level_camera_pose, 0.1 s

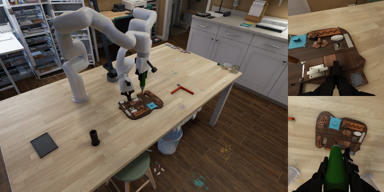R 5 596 942, 0 100 -1, -65 -1 -76, 37. L -90 780 931, 29 63 -72, -92 -1 -38, 0. Camera 826, 2 63 78, 100 -2 0
R501649486500600499435499424037 L477695483529563428408499462000

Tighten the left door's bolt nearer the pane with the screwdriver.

R501649486500600499435499424000 L478697483529564429407500462000
